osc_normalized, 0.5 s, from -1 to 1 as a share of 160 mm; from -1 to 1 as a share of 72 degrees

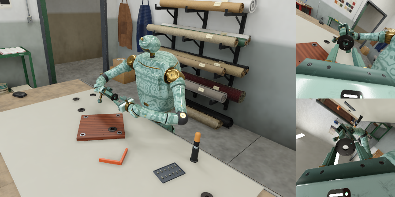R 460 -6 203, 0 100 1, -71 0 -70, 59. L 458 42 197, 0 -100 0, -96 0 27, 42. Base. Camera 1249 1229 863, -61 -67 -42, -75 66 4

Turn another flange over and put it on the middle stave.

[0.000, 0.000, 0.000, 0.000, 0.000, 0.000, 0.11, -0.002, -0.029, 0.010, -0.007, -0.002, 0.000, 0.23, 0.000, 0.000, 0.000]
